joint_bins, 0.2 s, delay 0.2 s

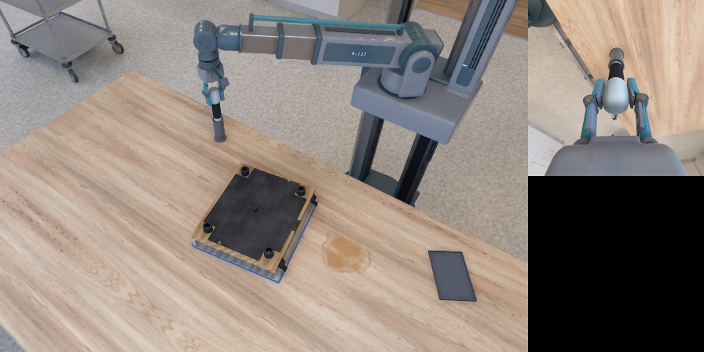R joints 50 97 89 89 0 -97 60, 457 -484 186, -1 0 -100, 94 -33 -1, 36. Torso joints 605. Base. Camera 1216 299 1032, -52 -40 -76, -59 80 -2

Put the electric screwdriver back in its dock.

128 128 128 128 128 128 128 134 128 128 128 128
